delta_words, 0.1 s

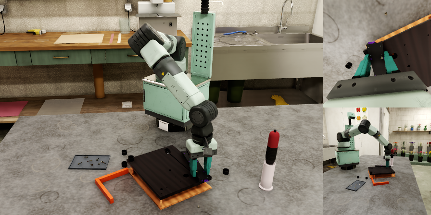R 135 646 912, 0 100 1, -96 0 -28, 40. Camera 712, 0 40 92, 100 0 0

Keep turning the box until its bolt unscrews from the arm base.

R up 1 open 15
